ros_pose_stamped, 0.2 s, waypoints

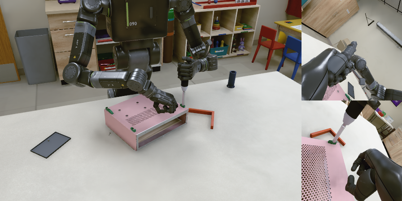R 404 10 122, 0 13 -99, 28 95 12, 3, tips 17 34 106, 18 60 108, 7 43 74, -10 40 66, -22 39 59. L 322 60 310, -30 -95 5, -95 29 -8, 0, tips 65 -95 80, 22 -38 73, 5 -31 65, -11 -30 65, -29 -45 76. Base. Camera 1318 -379 792, -81 28 -52, 32 95 0
right_pose: {position: {x: 0.4044, y: 0.0101, z: 0.1218}, orientation: {x: -0.139, y: -0.988, z: -0.062, w: 0.009}}
right_gripper: {position: 0.0030}
right_thumb: {thumb_x: 0.0175, thumb_y: 0.0340, thumb_z: 0.1060}
right_index: {index_x: 0.0182, index_y: 0.0605, index_z: 0.1080}
right_middle: {middle_x: 0.0066, middle_y: 0.0433, middle_z: 0.0741}
right_ring: {ring_x: -0.0100, ring_y: 0.0402, ring_z: 0.0659}
right_little: {little_x: -0.0216, little_y: 0.0394, little_z: 0.0590}
left_pose: {position: {x: 0.3222, y: 0.0602, z: 0.3099}, orientation: {x: 0.387, y: -0.572, z: 0.451, w: 0.565}}
left_gripper: {position: 0.0000}
left_thumb: {thumb_x: 0.0645, thumb_y: -0.0954, thumb_z: 0.0797}
left_index: {index_x: 0.0218, index_y: -0.0379, index_z: 0.0733}
left_middle: {middle_x: 0.0050, middle_y: -0.0311, middle_z: 0.0652}
left_ring: {ring_x: -0.0112, ring_y: -0.0302, ring_z: 0.0652}
left_little: {little_x: -0.0286, little_y: -0.0454, little_z: 0.0764}
base: {forward: 0.0000, left: 0.0000, turn_left: 0.000}

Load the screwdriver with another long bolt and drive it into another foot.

right_pose: {position: {x: 0.4045, y: 0.0105, z: 0.1219}, orientation: {x: -0.139, y: -0.988, z: -0.062, w: 0.010}}
right_gripper: {position: 0.0027}
right_thumb: {thumb_x: 0.0175, thumb_y: 0.0338, thumb_z: 0.1060}
right_index: {index_x: 0.0182, index_y: 0.0603, index_z: 0.1073}
right_middle: {middle_x: 0.0066, middle_y: 0.0433, middle_z: 0.0742}
right_ring: {ring_x: -0.0101, ring_y: 0.0402, ring_z: 0.0652}
right_little: {little_x: -0.0207, little_y: 0.0393, little_z: 0.0584}
left_pose: {position: {x: 0.3225, y: 0.0605, z: 0.3068}, orientation: {x: 0.387, y: -0.569, z: 0.452, w: 0.568}}
left_thumb: {thumb_x: 0.0643, thumb_y: -0.0954, thumb_z: 0.0806}
left_index: {index_x: 0.0221, index_y: -0.0388, index_z: 0.0703}
left_middle: {middle_x: 0.0048, middle_y: -0.0348, middle_z: 0.0617}
left_ring: {ring_x: -0.0115, ring_y: -0.0317, ring_z: 0.0621}
left_little: {little_x: -0.0288, little_y: -0.0461, little_z: 0.0751}
base: {forward: 0.0002, left: 0.0005, turn_left: -0.001}
